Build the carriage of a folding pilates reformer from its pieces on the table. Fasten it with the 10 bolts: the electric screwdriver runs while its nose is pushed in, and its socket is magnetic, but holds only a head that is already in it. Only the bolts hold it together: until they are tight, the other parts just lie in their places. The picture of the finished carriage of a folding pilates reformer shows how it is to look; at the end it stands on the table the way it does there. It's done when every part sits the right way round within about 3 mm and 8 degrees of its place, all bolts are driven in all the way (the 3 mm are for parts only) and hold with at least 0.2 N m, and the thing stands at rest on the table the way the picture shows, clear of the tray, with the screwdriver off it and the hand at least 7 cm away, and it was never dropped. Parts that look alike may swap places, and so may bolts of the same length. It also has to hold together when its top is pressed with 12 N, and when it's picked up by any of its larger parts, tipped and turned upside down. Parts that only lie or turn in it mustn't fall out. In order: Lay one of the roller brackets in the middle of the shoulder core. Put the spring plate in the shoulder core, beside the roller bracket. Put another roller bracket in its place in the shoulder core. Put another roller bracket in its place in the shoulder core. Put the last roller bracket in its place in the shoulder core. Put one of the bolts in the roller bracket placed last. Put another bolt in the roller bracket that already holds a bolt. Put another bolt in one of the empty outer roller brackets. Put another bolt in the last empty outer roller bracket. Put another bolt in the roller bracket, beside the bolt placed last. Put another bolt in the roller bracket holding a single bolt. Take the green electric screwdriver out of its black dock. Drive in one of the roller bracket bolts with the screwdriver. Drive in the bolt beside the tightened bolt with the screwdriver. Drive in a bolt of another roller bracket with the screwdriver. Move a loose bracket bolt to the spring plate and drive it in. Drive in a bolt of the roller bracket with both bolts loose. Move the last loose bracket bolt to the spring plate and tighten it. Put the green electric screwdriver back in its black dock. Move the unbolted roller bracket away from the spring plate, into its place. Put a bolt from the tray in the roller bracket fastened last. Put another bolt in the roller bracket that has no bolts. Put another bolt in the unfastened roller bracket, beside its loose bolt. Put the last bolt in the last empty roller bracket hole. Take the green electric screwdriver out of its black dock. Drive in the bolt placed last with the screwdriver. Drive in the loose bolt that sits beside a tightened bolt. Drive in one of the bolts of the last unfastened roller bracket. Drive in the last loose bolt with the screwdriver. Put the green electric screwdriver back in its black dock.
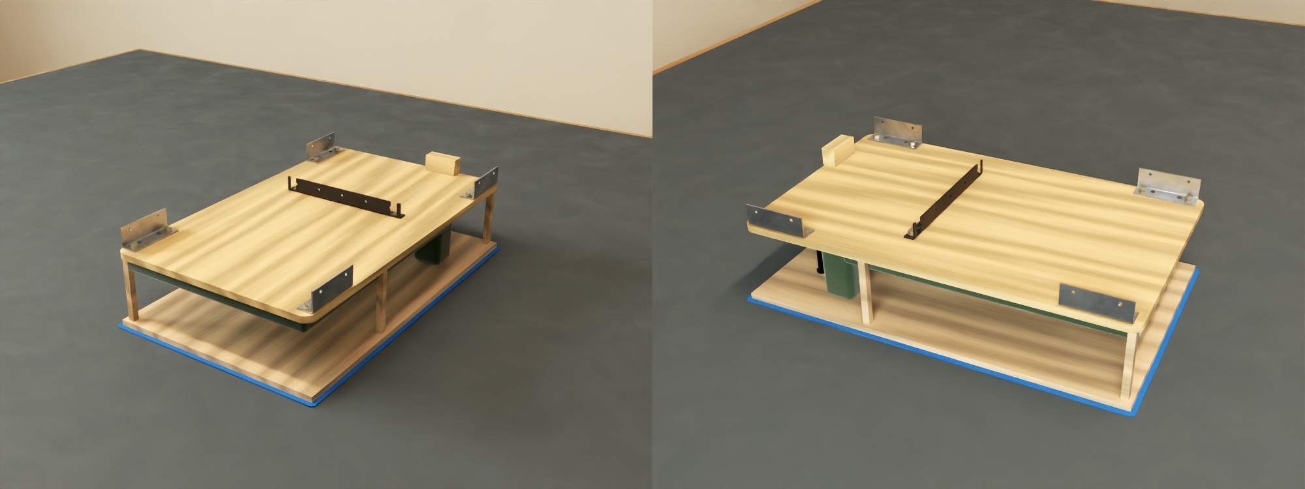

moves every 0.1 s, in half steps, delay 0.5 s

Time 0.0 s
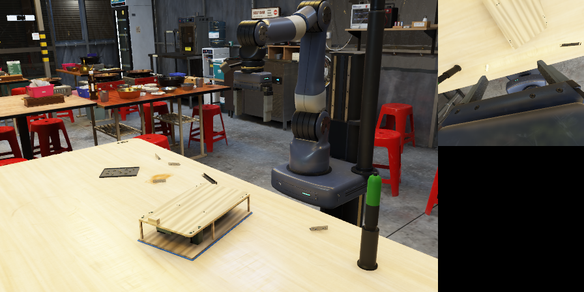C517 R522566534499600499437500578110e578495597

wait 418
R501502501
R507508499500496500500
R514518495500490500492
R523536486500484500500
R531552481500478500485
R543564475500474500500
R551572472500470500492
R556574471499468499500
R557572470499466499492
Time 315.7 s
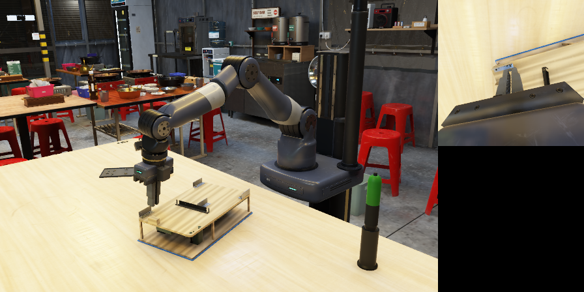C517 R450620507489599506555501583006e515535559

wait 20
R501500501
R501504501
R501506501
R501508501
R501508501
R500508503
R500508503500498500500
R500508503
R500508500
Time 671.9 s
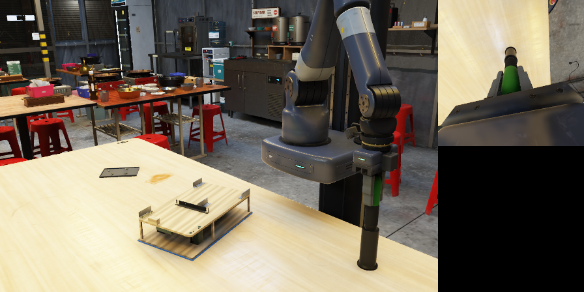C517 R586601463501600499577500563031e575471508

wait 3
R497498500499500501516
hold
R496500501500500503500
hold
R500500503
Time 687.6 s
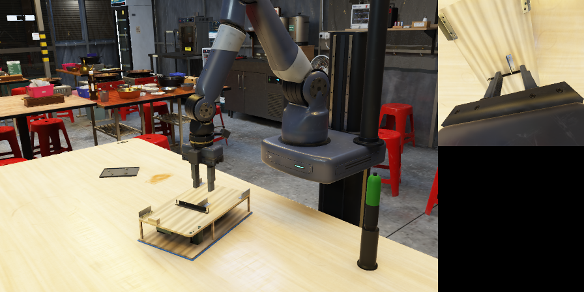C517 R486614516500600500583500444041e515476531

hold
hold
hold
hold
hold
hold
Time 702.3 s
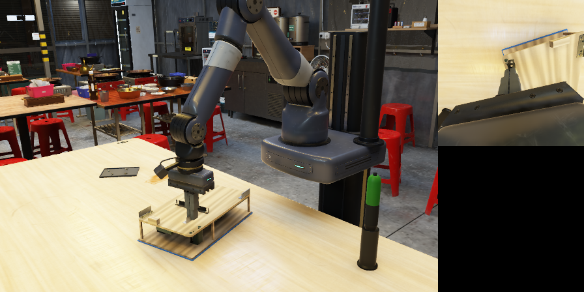C517 R480618482499600500417500556000e513488512

R504510501
R501508501501500501500
R500504503
R500504503
hold
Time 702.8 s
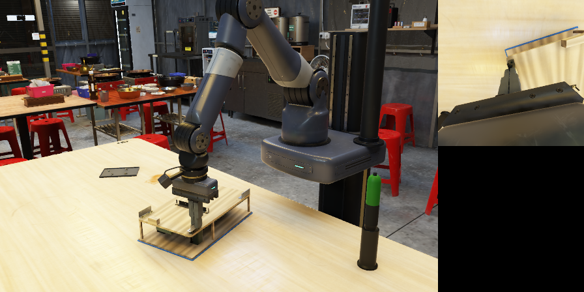C517 R483624481500600501417500556000e512491509

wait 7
R500502503
R501500501500500500512
R501498501
R501494501500500500523
R501486501
R500482500499500501511
R500484500
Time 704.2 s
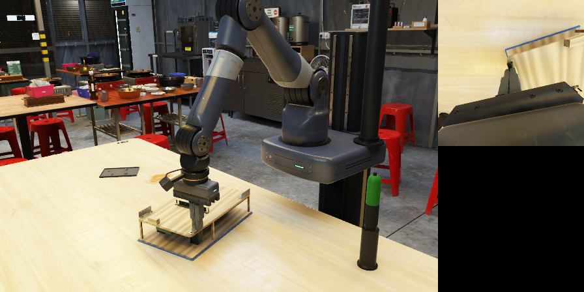C517 R483625481500600501417499556000e512492508

R501488501
R500492503
hold
hold
hold
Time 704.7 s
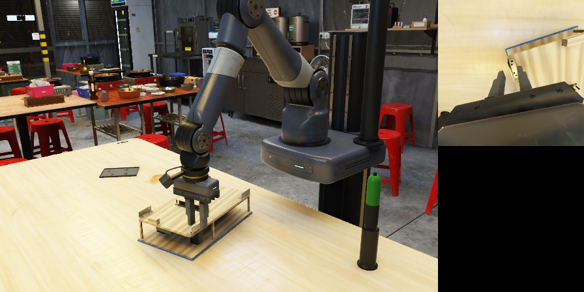C517 R483622480499600501417499556030e513490509

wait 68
R501498501
R501494501
R500490503
R503484503
R503480503
R501476501
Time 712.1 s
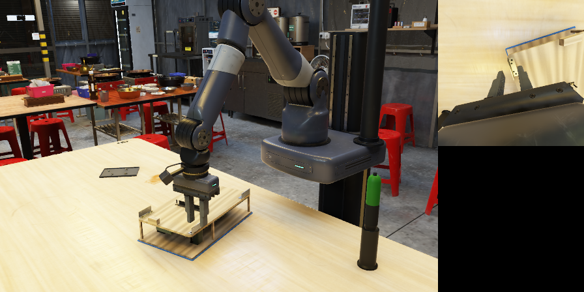C517 R483621480499600501417499556030e514489509

R501476501
R500480500
R499484501
R499490501
hold
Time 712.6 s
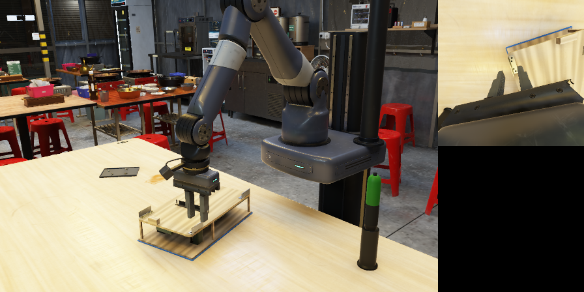C517 R483616480499600501417499556030e516486511

hold
hold
hold
hold
hold
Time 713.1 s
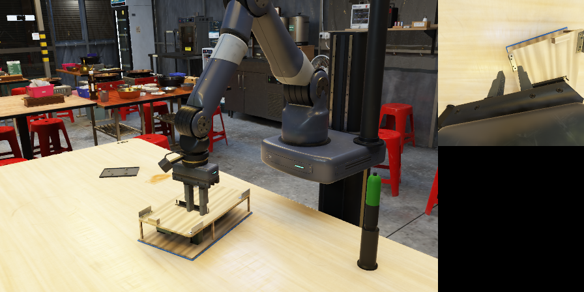C517 R483613480499600501417499556030e517484512

hold
B500498500
B501491500
B502482500
B503474500
B503466501
B504459501
B505451500
B506446500
B506441501
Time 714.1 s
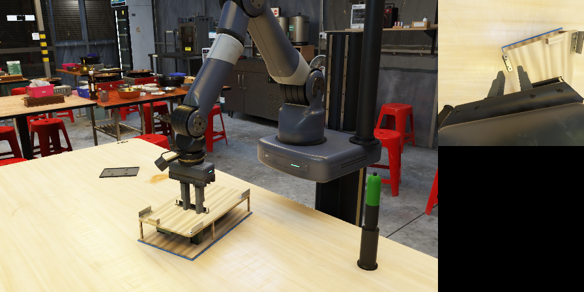C517 R479613484499600501417499556030e514484515

B506437501
B507434501
B507433500
B507432500
B507431501
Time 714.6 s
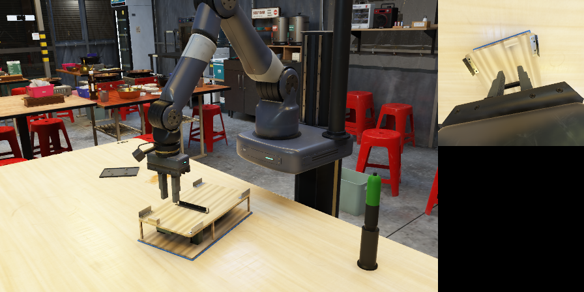C517 R462613503499600501417499556030e498484533

B507433501
B506435501
B506441500
B506445500
B505450501
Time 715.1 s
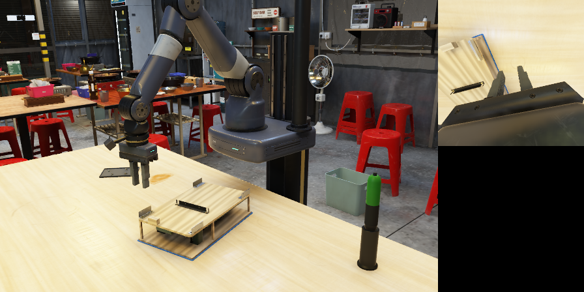C517 R436613530499600501417499555030e473484559

B504457501
B504464500
B503472500
B502480500
B501489500
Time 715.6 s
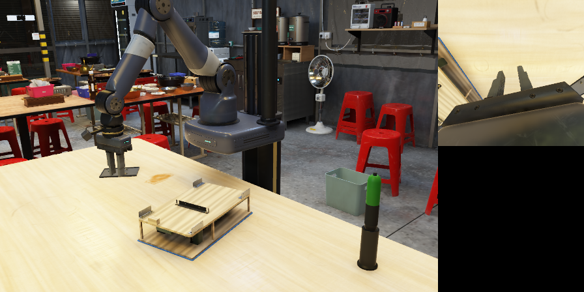C517 R412613556499600501417499555030e446484588

hold
hold
hold
hold
hold
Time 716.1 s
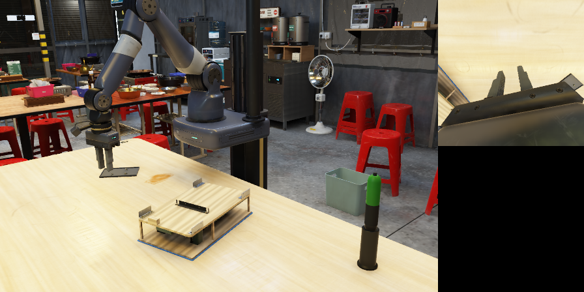C517 R402613566499600501417499555030e436484598

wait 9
R500502508503498500500
R497504520507496499500
R491510539517494497500
R488514562526490495500
R485518579533488493500
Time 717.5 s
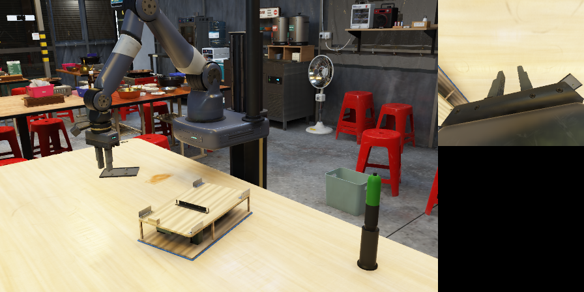C517 R402613566499600501417499555030e436484598

R480524592540484492500
R476524599543484489500
R479524604544484488500
R477524603543484486500
R476526601543484486500
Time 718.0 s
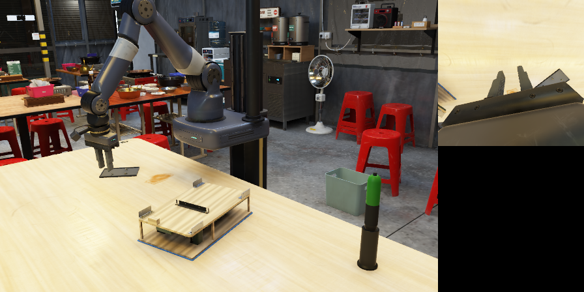C517 R400616576502599516413493549030e434487598

R474526600544486485500
R476524599544486482500
R477522597543486481500
R477520597541488482500
R479522585537490484500
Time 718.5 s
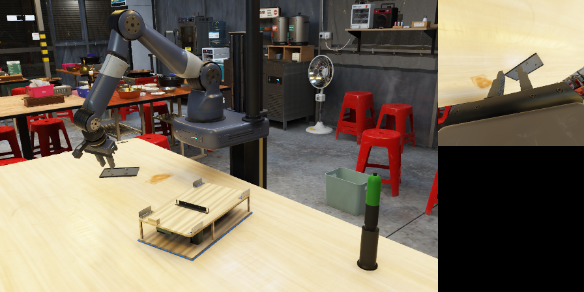C517 R394623603507584554406488531030e423499597

R481526569531492486500
R485526548521494490500
R494524528514498495500
R498518513
R499512504
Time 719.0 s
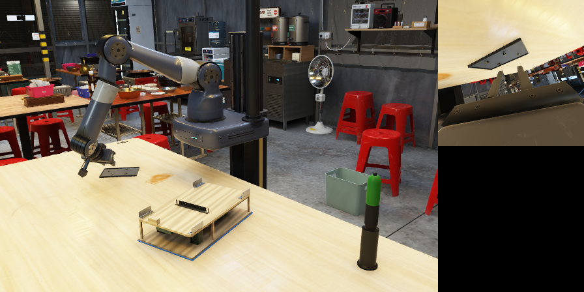C517 R387631632511553584401496516030e408522599

R500506503
R501504501
hold
hold
hold
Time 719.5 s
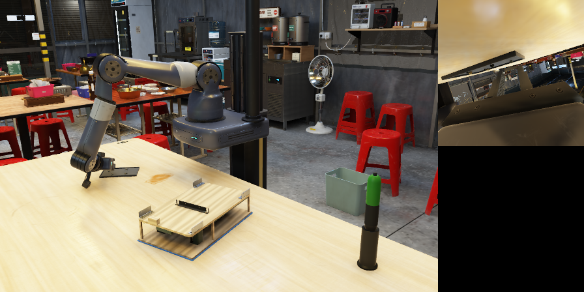C517 R384636639512542590401500513030e405533601

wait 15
R501498501500500500494
R499498501
R497498500500500500486
R497502500
R496504499500502500497
R496504501
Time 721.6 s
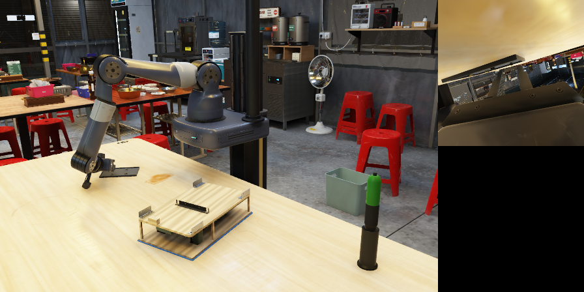C517 R384637639512542590401500513030e405534601

R498506507
R500506508
R500506506
R500506506
R500506506
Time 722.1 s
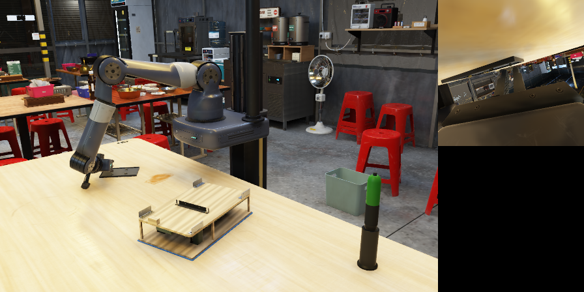C517 R383638638513542590401500514012e404536601

R501506504
R503504506
R501498501
hold
hold
